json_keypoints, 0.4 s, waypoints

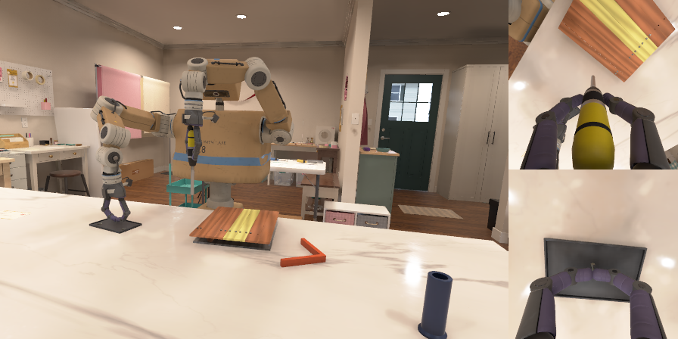R 438 -222 10, -10 2 -99, 14 99 0, 0, tips 0 -8 129, 0 6 130. L 399 44 259, 2 -1 -100, 71 71 1, 25, tips 0 21 146, 0 -21 146. Base. Camera 1324 480 378, -96 -23 -16, -24 97 4
{"right": {"points": [449.7, -224.3, 129.8, 436.2, -232.3, 10.4, 438.9, -212.5, 10.5], "thumb": [0.0, -8.0, 128.9], "index": [0.0, 6.0, 129.5]}, "left": {"points": [396.9, 44.6, 378.9, 414.6, 59.6, 259.1, 382.9, 27.8, 258.8], "thumb": [0.0, 20.9, 145.7], "index": [0.0, -20.6, 145.9]}, "base": [0.0, 0.0, 0.000]}

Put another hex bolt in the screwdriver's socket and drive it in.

{"right": {"points": [439.1, -246.3, 171.2, 422.6, -248.5, 52.0, 432.8, -230.9, 51.9], "thumb": [0.0, -5.5, 127.8], "index": [0.0, 2.3, 127.3]}, "left": {"points": [397.4, 44.3, 379.9, 410.0, 54.2, 260.1, 388.6, 32.7, 259.9], "thumb": [0.0, -1.4, 136.5], "index": [0.0, 13.3, 127.9]}}
